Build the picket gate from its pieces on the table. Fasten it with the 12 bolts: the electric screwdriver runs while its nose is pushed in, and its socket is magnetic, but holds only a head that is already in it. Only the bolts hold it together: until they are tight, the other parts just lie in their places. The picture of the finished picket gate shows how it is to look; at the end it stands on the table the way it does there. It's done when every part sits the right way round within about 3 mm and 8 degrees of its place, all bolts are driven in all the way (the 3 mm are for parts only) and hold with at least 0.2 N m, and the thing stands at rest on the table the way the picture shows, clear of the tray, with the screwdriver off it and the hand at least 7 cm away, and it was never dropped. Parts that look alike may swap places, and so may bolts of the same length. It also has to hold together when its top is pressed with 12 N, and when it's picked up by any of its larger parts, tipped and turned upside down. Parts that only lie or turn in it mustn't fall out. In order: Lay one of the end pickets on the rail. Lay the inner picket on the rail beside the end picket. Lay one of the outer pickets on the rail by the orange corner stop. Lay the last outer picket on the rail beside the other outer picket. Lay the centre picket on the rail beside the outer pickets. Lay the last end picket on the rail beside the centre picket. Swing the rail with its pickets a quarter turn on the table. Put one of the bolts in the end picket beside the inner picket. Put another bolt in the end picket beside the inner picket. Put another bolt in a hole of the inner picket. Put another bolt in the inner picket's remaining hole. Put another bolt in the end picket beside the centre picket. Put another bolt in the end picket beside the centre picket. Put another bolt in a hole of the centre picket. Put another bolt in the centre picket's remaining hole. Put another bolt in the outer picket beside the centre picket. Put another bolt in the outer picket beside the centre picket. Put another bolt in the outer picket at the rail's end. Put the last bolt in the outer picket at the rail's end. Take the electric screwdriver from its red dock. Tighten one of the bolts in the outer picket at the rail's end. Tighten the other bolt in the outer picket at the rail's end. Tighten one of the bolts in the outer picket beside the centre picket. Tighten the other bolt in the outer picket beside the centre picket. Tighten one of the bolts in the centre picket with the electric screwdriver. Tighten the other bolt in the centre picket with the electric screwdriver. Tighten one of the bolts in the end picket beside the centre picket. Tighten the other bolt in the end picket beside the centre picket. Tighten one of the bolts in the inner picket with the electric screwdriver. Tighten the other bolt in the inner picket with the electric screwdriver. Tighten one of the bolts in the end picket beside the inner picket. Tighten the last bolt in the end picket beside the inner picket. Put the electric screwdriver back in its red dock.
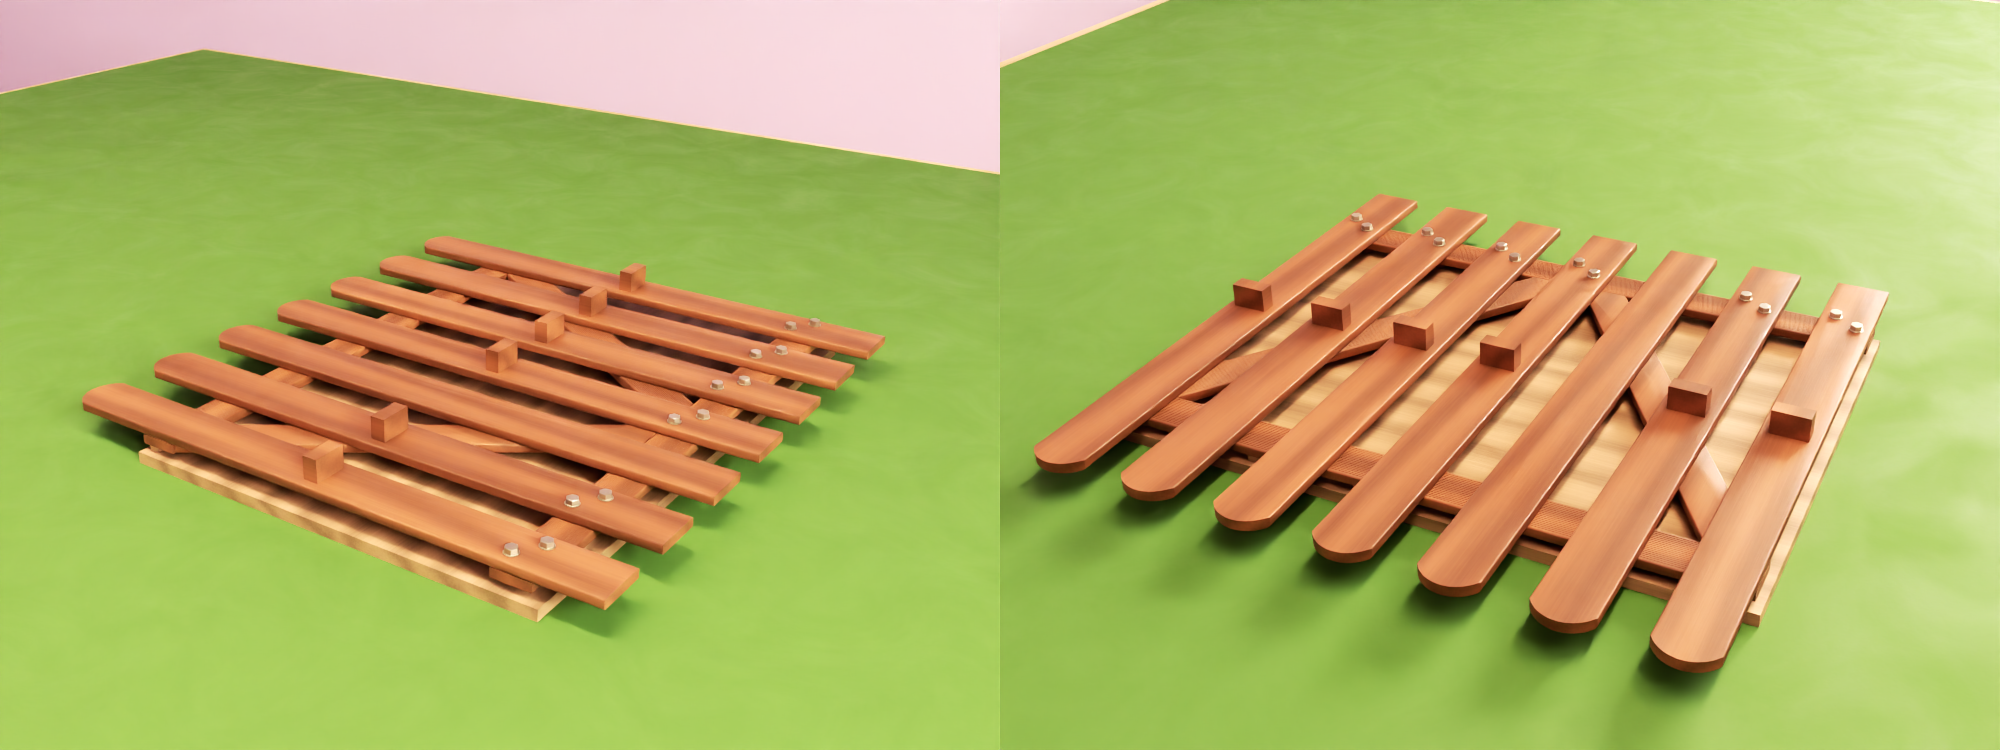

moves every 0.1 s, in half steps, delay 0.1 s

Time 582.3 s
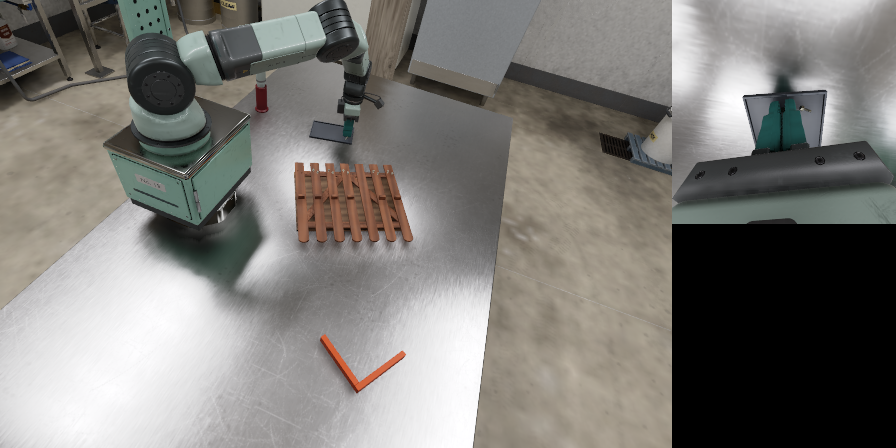C549 R534693521500600500500500400006e509585461

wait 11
R500498500
R500492500
R498486500
R490486503
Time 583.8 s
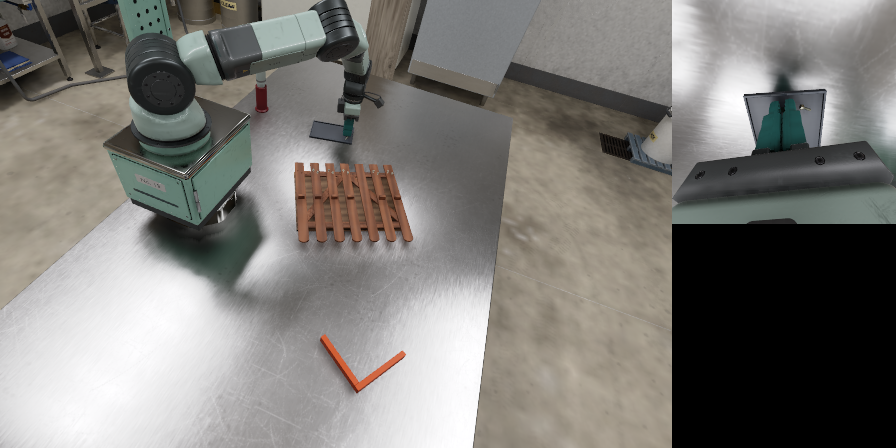C549 R534692521500600500500500400006e509585461

R484492504
R484502504
R488510501
R494514499
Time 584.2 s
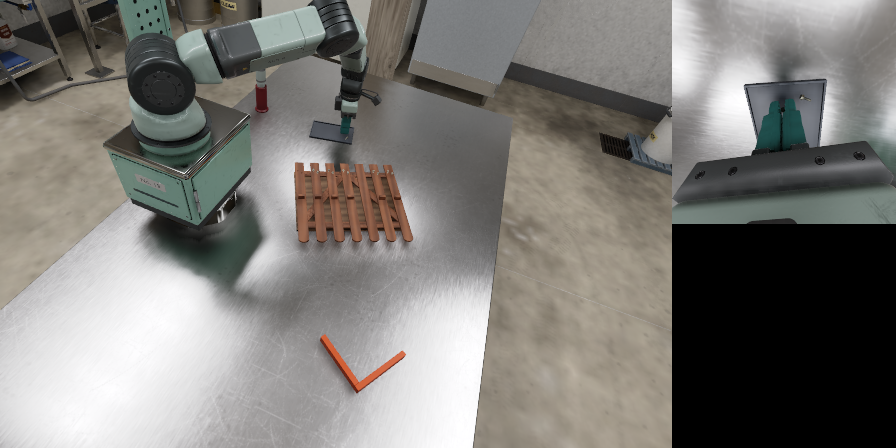C549 R531691522500600500500500400006e508582461

R498510498
R500506500
R500502500500500500506
R500500500
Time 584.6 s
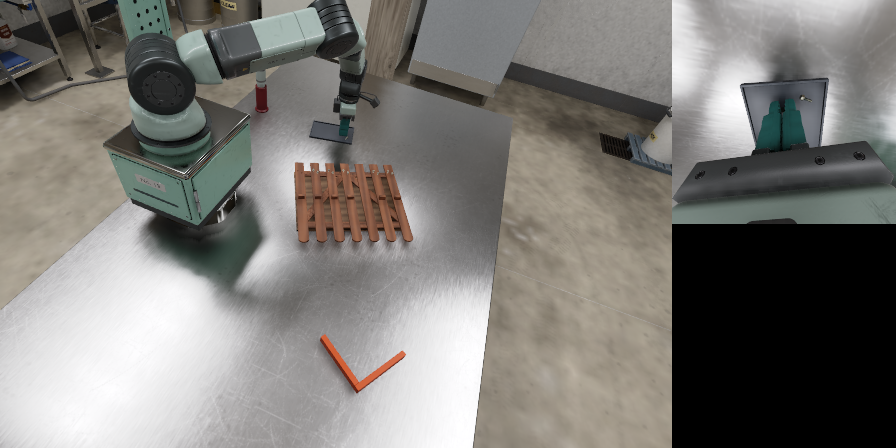C549 R530693522500600500500500400006e508583462

hold
hold
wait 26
R500492500
R500486498
